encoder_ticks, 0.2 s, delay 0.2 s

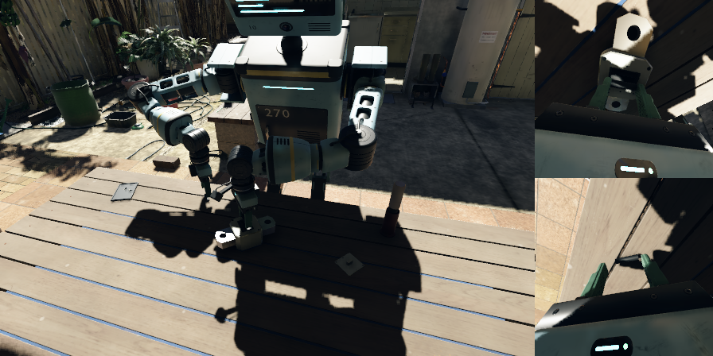R joints 91 70 -98 137 -118 75 -60, 309 -285 41, 0 1 -100, 75 66 1, 60. L joints 100 3 -89 78 -102 86 25, 477 -60 86, -4 -3 -100, -78 -63 5, 43. Torso joints 425. Base. Camera 1108 221 690, -79 -26 -55, -28 96 -4
3083,2849,933,3602,704,2904,1362,60,3189,2077,1032,2936,893,3025,2329,43,425,0,0,2048

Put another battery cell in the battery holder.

3083,2849,933,3602,704,2905,1362,60,3183,2075,1027,2927,884,3012,2318,33,425,0,0,2048
